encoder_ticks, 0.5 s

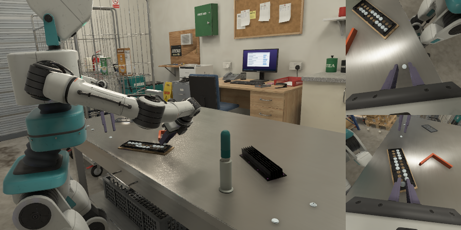R joints 68 21 -83 68 -64 69 -80, 467 35 57, -29 64 -71, 91 41 0, 18. L joints 90 109 -114 120 -76 64 -82, 252 387 47, 3 -42 -91, -100 -10 1, 36. Torso joints 335. Base. Camera 165 -1086 472, 29 92 -25, 95 -31 -6
2822,2287,1108,2816,1320,2828,1138,18,3073,3288,751,3414,1184,2772,1119,36,335,0,0,2048

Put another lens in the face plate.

2814,2283,1104,2822,1313,2815,1144,13,3072,3287,752,3414,1184,2772,1120,36,335,0,0,2048
